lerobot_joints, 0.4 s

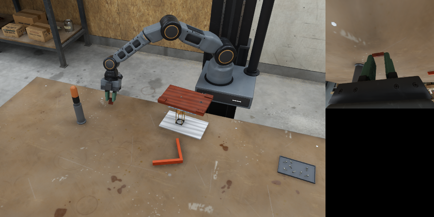R joints 64 56 70 25 49 90, 376 -509 62, 34 2 -94, -17 98 -4, 23. Torso joints 460. Base. Camera 1387 123 979, -72 -24 -65, -32 95 0
{"j1.pos": 63.8, "j2.pos": 56.0, "j3.pos": 70.4, "j4.pos": 24.6, "j5.pos": 48.5, "j6.pos": 90.3, "grip.pos": 25, "t1.pos": 459.6, "forward.pos": 0.0, "left.pos": 0.0, "turn_left.pos": 0.0}

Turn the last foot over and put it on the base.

{"j1.pos": 57.2, "j2.pos": 56.4, "j3.pos": 66.8, "j4.pos": 2.7, "j5.pos": 53.2, "j6.pos": 104.4, "grip.pos": 1, "t1.pos": 459.6, "forward.pos": 0.1, "left.pos": 0.0, "turn_left.pos": 0.0}
